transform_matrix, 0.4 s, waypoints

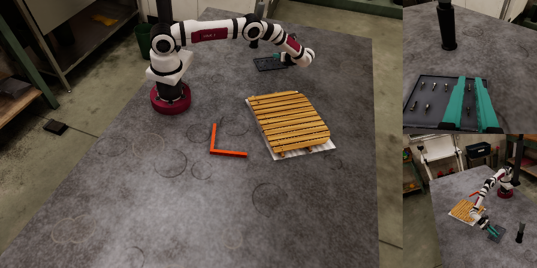R 359 446 38, -46 72 -53, 84 54 0, 16. Camera 403 -648 745, -23 56 -79, 93 38 0
matrix: -0.279 0.845 -0.457 0.359 0.447 0.535 0.717 0.446 0.850 -0.004 -0.527 0.038; gripper: 0.016

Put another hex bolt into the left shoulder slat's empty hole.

matrix: -0.282 0.849 -0.447 0.359 0.448 0.528 0.721 0.445 0.848 0.003 -0.529 0.033
